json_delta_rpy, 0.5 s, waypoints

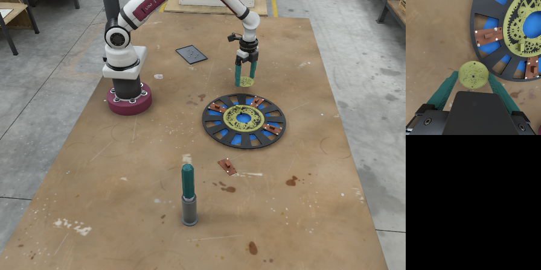R 445 123 816, 0 1 -100, -69 -73 -1, 74. Camera 385 -996 1563, -7 72 -69, 100 10 0

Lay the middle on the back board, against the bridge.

{"arm": {"position": {"x": -1.0, "y": -128.0, "z": 0.9}, "rotation": {"roll": -0.2, "pitch": 0.1, "yaw": -19.1}, "grip": 0.80}}
